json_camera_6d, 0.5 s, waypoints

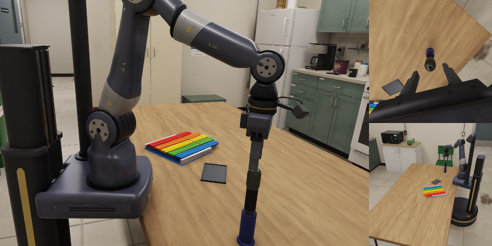R 173 88 672, -5 95 30, -36 26 -89, 62. Base. Camera 522, 4 -95 -30
{"arm": {"position": [0.173, 0.088, 0.672], "rotation": [0.931, 0.149, -0.333, -0.362, 0.261, -0.895], "gripper": 0.062}, "base": [0.000, 0.000, 0.000]}

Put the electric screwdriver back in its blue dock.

{"arm": {"position": [0.175, 0.036, 0.655], "rotation": [0.931, 0.148, -0.333, -0.362, 0.265, -0.894], "gripper": 0.062}, "base": [0.000, 0.000, 0.000]}
